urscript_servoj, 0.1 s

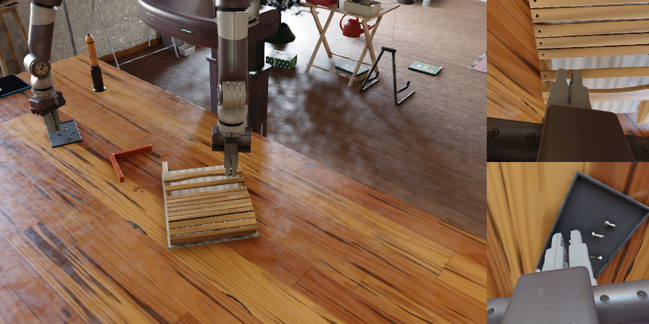R joints 9 66 35 59 0 20 67, 477 -254 29, 1 0 -100, -97 -24 -1, 9. L joints 42 40 46 80 8 15 -8, 337 424 118, 2 -3 -100, 66 -75 3, 6. Torso joints 835. Base. Camera 1026 1089 825, -60 -55 -58, -67 74 0
servoj([0.1522, 1.1577, 0.6142, 1.0236, -0.0059, 0.3420, 1.1764]) # right
rq_move(230) # right
servoj([0.7269, 0.6980, 0.8029, 1.3907, 0.1339, 0.2577, -0.1395]) # left
rq_move(239) # left
set_torso([0.835])
set_base([0.000, 0.000, 0.0000])

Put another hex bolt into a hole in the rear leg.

servoj([0.1521, 1.1585, 0.6137, 1.0229, -0.0075, 0.3420, 1.1777]) # right
rq_move(229) # right
servoj([0.7946, 0.7163, 0.8067, 1.3916, -0.0296, 0.1439, 0.1423]) # left
rq_move(255) # left
